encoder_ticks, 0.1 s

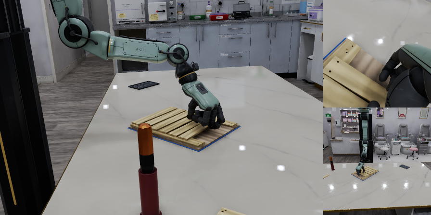R joints 1 3 78 -21 -60 49, 546 -50 21, -10 11 -99, 73 -67 -15, 27, tips 22 25 129, 22 88 130, 8 53 89, -13 48 80. Torso joints 810. Base. Camera 398 -1089 445, 0 95 -32, 100 -2 -5
2061,2079,2932,1812,1367,2606,27,22,25,129,22,88,130,8,53,89,-13,48,80,810,0,0,2048

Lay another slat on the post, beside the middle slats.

2058,2075,2937,1812,1366,2609,30,21,23,128,21,90,130,8,53,89,-13,48,80,810,0,0,2048
